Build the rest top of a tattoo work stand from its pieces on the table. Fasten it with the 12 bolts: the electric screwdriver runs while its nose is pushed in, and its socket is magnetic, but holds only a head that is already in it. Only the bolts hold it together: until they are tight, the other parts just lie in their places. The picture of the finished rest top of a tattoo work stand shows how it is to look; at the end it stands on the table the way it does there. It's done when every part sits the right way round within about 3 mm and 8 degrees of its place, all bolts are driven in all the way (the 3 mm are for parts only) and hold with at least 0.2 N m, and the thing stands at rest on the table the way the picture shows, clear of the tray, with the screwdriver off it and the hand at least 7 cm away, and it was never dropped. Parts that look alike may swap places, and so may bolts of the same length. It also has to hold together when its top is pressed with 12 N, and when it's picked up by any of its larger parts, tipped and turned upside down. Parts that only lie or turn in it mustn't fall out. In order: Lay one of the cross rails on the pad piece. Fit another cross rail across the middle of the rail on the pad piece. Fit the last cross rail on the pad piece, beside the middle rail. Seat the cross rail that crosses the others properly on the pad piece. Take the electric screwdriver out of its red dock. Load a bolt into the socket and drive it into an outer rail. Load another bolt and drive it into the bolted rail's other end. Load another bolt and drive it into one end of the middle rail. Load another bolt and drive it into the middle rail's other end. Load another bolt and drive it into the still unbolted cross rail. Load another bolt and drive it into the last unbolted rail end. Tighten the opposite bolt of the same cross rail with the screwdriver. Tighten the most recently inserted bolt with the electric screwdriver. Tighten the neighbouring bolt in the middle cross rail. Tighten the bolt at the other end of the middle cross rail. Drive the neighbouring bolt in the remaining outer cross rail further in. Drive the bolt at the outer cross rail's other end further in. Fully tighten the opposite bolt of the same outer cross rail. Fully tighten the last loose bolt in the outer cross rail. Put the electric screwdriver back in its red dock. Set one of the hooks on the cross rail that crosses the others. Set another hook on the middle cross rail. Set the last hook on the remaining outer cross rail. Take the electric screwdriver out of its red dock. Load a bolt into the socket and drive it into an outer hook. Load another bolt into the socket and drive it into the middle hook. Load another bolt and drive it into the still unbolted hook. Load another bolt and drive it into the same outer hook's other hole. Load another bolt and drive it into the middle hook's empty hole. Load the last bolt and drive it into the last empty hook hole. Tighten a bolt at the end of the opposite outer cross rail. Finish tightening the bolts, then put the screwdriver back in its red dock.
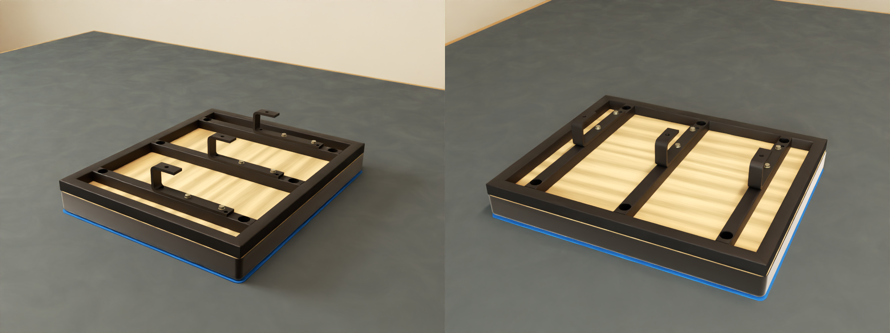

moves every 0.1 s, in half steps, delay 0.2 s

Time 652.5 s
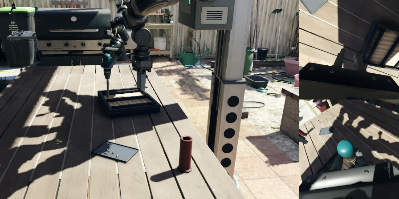C520 R449581591474562426405500533037e464517703 L493591540500600500465500594028e500497485

hold
hold
hold
hold
R500498500
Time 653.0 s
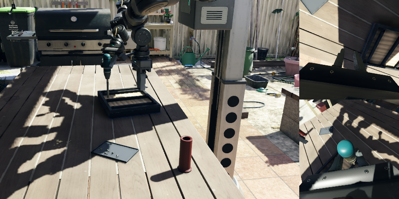C520 R448581591474562426405500533037e464517703 L493591540500600500465500594028e500497485

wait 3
R502502500
R500508500
R500512500
R500510500
R502508500
